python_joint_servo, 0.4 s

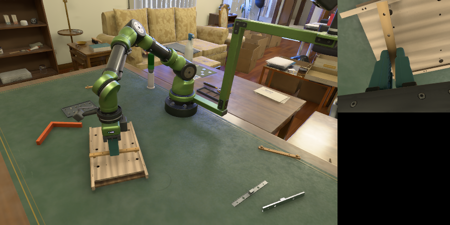R joints 16 52 57 80 -69 86 -131, 476 150 857, -1 0 -100, -49 -87 0, 12. Camera 721 629 1331, -60 -60 -53, -73 69 5
arm.servo_j([0.280, 0.913, 1.002, 1.397, -1.204, 1.493, -2.282])
arm.gripper.move(0.012)

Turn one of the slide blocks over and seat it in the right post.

arm.servo_j([0.253, 0.950, 0.976, 1.321, -1.224, 1.510, -2.403])
arm.gripper.move(0.000)
